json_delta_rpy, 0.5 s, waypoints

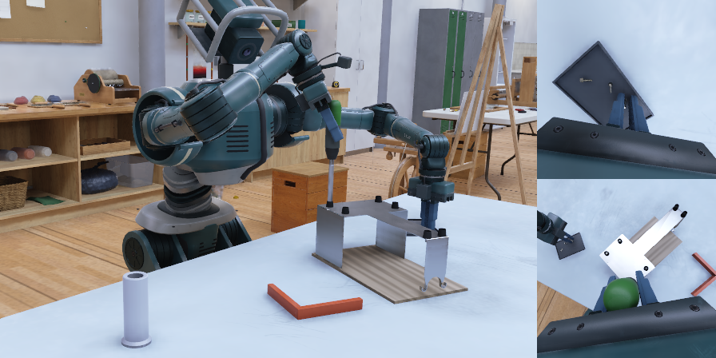R 388 -24 283, 39 27 -88, 58 -82 0, 32. L 438 348 15, 0 0 -100, 100 -8 0, 10. Base. Camera 1180 -1194 465, -63 75 -20, 76 65 2

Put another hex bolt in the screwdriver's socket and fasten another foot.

{"right": {"position": {"x": -0.3, "y": 0.1, "z": 0.2}, "rotation": {"roll": 0.1, "pitch": 0.2, "yaw": 0.0}, "grip": 0.00}, "left": {"position": {"x": -0.5, "y": -0.8, "z": 0.9}, "grip": 0.07}, "base": {"forward": -0.1, "left": 0.1, "turn_left": 0.0}}
